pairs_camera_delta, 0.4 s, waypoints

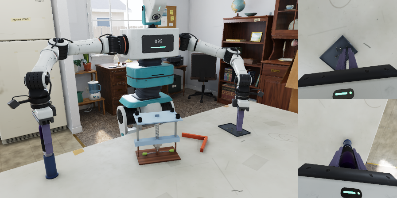R -380 184 857, 2 96 29, -58 -22 78, 37. L 478 155 1207, 2 96 29, -17 29 -94, 8. Base. Camera 542, -2 -96 -29

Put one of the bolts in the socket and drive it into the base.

R: position x=+0 y=+0 z=+0 grip=-10 | L: position x=+0 y=+13 z=+4 grip=+1 | base forward=+0 left=+0 turn_left=+0.0
